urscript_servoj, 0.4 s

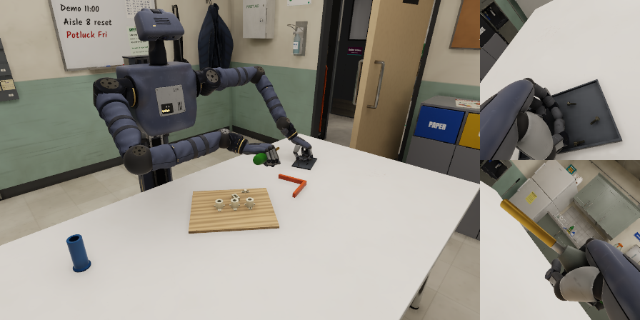R joints 62 12 -84 98 -6 -60 65, 584 132 163, 58 17 -80, 65 49 58, 0, tips 36 63 103, 19 35 73, 5 33 72, -9 28 69, -21 28 68. L joints 33 93 -79 100 12 -22 109, 418 558 4, 15 -10 -98, -84 -54 -7, 0, tips 18 -40 105, 19 -54 107, 7 -44 67, -10 -41 60, -22 -41 54. Torso joints 667. Camera 1186 -616 624, -66 63 -41, 69 73 0
servoj([1.0734, 0.2009, -1.4674, 1.7044, -0.1084, -1.0450, 1.1431]) # right
rq_move(255) # right
set_thumb([0.036, 0.063, 0.103]) # right
set_index([0.019, 0.035, 0.073]) # right
set_middle([0.005, 0.033, 0.072]) # right
set_ring([-0.009, 0.028, 0.069]) # right
set_little([-0.021, 0.028, 0.068]) # right
servoj([0.5830, 1.6218, -1.3748, 1.7538, 0.2063, -0.3799, 1.8989]) # left
rq_move(255) # left
set_thumb([0.018, -0.040, 0.105]) # left
set_index([0.019, -0.054, 0.107]) # left
set_middle([0.007, -0.044, 0.067]) # left
set_ring([-0.010, -0.041, 0.060]) # left
set_little([-0.022, -0.041, 0.054]) # left
set_torso([0.667])

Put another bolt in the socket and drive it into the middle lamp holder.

servoj([1.0769, 0.2006, -1.4668, 1.7070, -0.0996, -1.0494, 1.1381]) # right
set_thumb([0.034, 0.066, 0.102]) # right
set_index([0.022, 0.045, 0.056]) # right
set_middle([0.005, 0.043, 0.056]) # right
set_ring([-0.010, 0.042, 0.050]) # right
set_little([-0.022, 0.041, 0.046]) # right
servoj([0.5901, 1.6210, -1.3907, 2.0477, 0.1889, -0.8702, 2.1824]) # left
rq_move(254) # left
set_thumb([0.018, -0.041, 0.105]) # left
set_index([0.019, -0.052, 0.106]) # left
set_little([-0.021, -0.041, 0.054]) # left
